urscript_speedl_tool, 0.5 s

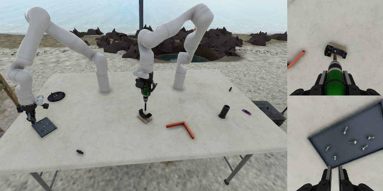R -681 682 594, -18 98 -9, 43 0 -90, 13. L 24 505 671, 1 100 0, -87 1 50, 30. Camera 741, 1 62 78, 100 -2 0

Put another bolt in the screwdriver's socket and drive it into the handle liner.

speedl(in_tool([0.003, 0.000, 0.020, 0.00, 0.00, 0.00]), a=5) # right
rq_move(218) # right
speedl(in_tool([0.000, 0.000, 0.000, 0.00, 0.00, 0.00]), a=5) # left
rq_move(194) # left
